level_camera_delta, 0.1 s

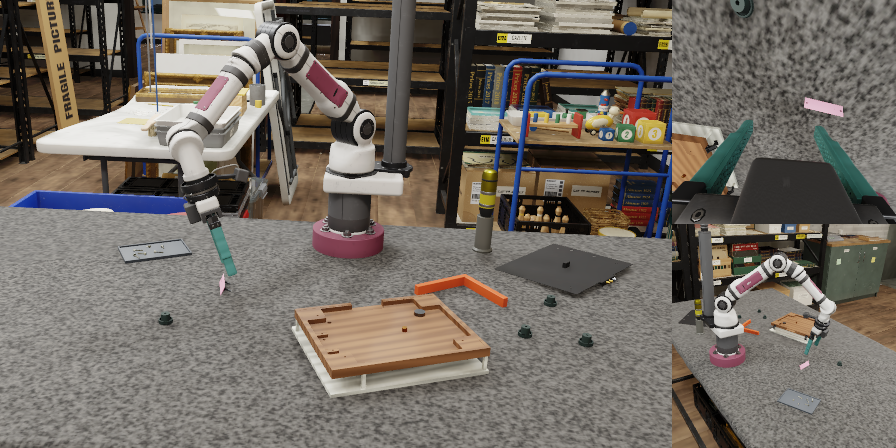R -191 529 1274, 31 95 -2, -28 11 95, 80. Camera 608, 1 33 94, 100 -4 0

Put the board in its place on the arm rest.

R489503514507502483500
